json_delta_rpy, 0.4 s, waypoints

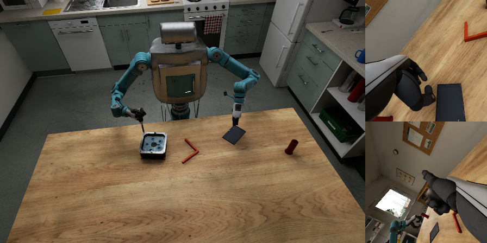R 415 -222 1043, -15 95 27, 98 18 -7, 0, tips 66 95 79, 21 31 68, 5 32 59. L 478 290 903, 0 0 -100, -97 25 0, 6, tips 18 -32 107, 18 -62 108, 6 -44 74. Base. Camera 1310 -114 1902, -66 7 -75, 13 99 -3

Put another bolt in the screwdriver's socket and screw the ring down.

{"right": {"position": {"x": 3.9, "y": 2.5, "z": -3.6}, "rotation": {"roll": -0.2, "pitch": -0.1, "yaw": 0.0}, "thumb": {"thumb_x": -2.2, "thumb_y": 0.5, "thumb_z": 0.5}, "index": {"index_x": 0.4, "index_y": 1.2, "index_z": -3.6}, "middle": {"middle_x": 0.9, "middle_y": 3.1, "middle_z": -1.9}}, "left": {"position": {"x": 0.0, "y": 0.1, "z": 0.0}, "thumb": {"thumb_x": 0.4, "thumb_y": 0.6, "thumb_z": -0.4}, "index": {"index_x": -0.1, "index_y": 0.9, "index_z": -0.2}, "middle": {"middle_x": 0.0, "middle_y": -0.1, "middle_z": 0.2}}, "base": {"forward": 0.2, "left": -0.1, "turn_left": 0.0}}
